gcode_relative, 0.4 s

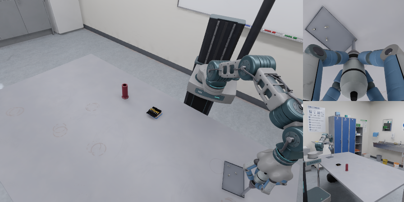R 661 294 164, 0 2 -100, 100 0 0, 29, tips 0 -24 155, 24 0 155, 0 23 154, -24 0 155. Base. Camera 1090 -16 785, -70 -24 -67, -39 92 7

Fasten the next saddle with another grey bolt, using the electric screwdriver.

G91 G1 X-17.8 Y-42.5 Z-5.2 A13.5 B-5.1 C-0.7 S13.9
